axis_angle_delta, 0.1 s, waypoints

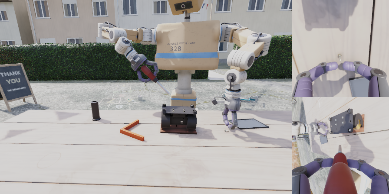R 391 -152 230, 2 70 -71, 0 -71 -70, 23, tips 0 -21 130, 0 19 130. L 457 214 23, 0 0 -100, -99 -17 0, 8, tips 0 13 129, 0 -12 131. Base. Camera 1175 14 366, -93 -25 -28, -25 97 -2

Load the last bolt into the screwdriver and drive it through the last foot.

right position: 0.0 -0.1 0.1; gripper: 0.8; thumb: 0.0 1.4 -0.8; index: 0.0 -2.2 -1.4
left position: 0.0 0.2 -1.7; gripper: 0.8; thumb: 0.0 0.0 0.0; index: 0.0 0.0 0.0
base: 0.0 0.0 -0.1
